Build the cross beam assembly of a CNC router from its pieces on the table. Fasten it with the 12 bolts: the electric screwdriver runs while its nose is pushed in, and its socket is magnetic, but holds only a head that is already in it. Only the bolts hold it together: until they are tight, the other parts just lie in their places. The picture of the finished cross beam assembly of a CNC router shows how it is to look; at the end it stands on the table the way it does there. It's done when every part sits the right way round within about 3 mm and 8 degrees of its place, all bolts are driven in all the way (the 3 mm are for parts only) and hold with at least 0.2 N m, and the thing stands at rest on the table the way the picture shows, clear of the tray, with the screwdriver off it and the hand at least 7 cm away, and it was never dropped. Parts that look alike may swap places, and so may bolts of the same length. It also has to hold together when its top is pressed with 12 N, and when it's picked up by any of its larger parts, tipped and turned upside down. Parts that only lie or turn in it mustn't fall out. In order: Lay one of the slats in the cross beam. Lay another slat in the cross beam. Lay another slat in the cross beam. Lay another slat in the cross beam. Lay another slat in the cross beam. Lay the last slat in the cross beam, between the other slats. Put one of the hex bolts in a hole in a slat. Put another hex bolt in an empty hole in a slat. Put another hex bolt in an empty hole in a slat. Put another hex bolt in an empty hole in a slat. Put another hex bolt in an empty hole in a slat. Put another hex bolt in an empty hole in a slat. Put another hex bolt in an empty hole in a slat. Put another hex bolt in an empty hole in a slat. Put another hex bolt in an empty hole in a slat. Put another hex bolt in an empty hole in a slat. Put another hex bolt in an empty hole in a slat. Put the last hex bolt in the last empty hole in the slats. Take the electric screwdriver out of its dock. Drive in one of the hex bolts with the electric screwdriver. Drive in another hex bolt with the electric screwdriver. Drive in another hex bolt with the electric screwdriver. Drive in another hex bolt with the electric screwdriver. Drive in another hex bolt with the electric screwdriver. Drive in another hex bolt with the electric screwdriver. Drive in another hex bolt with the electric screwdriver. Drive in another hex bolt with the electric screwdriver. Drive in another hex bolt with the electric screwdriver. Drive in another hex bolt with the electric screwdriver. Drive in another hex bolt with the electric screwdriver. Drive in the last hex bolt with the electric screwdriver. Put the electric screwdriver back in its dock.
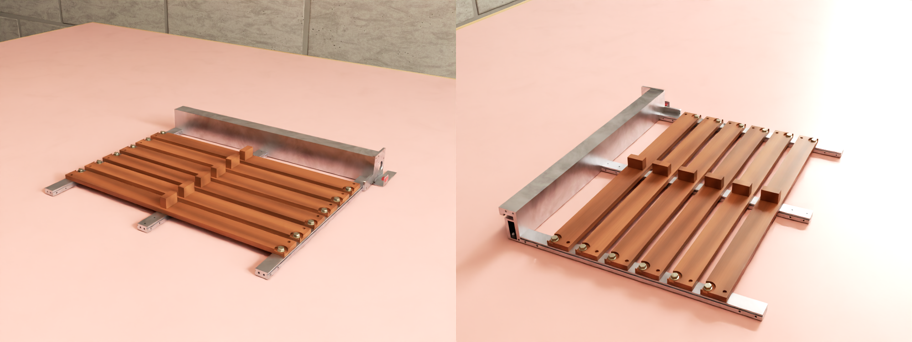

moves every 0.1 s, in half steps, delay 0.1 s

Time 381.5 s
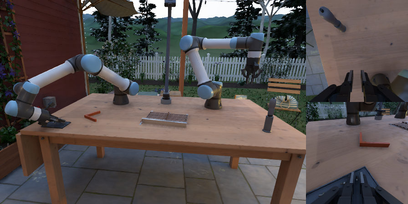C516 R353610514549553569582499443011 L666546538501600501403500525018

R500504500
hold
R500502500500502500489
hold
R500502500500500500500
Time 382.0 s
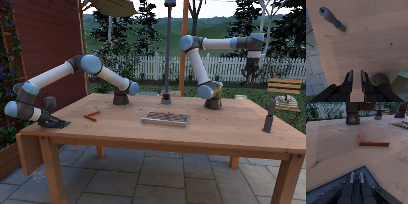C516 R352610514549553569581500442006 L666546538501600501403500525018

hold
hold
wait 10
R502496502
R506488501
R517472503498498498500
